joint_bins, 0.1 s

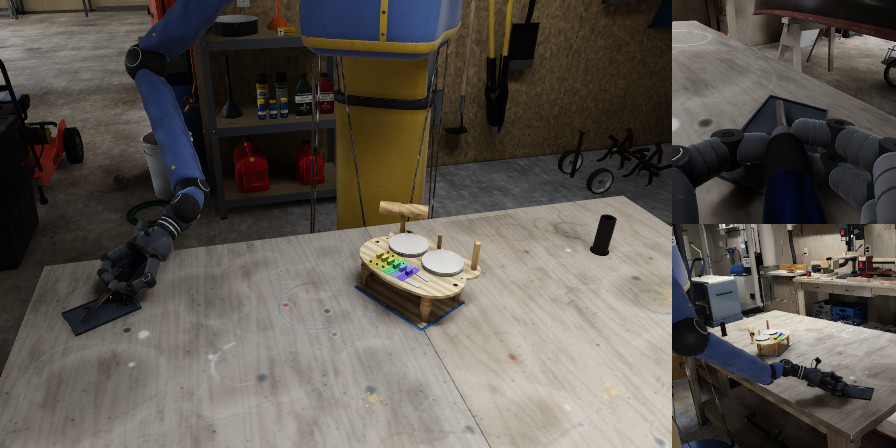R joints 25 48 -78 87 48 -39 149, 806 -432 39, 90 -25 -36, -26 -97 3, 12, tips 0 -19 157, 15 15 159, -15 15 159. Torso joints 934. Base. Camera 1640 344 793, -83 -24 -50, -28 96 0

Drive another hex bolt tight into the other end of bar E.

128 131 129 134 127 126 125 1 128 128 128 128 128 128 128 128 128 128 128 128 128
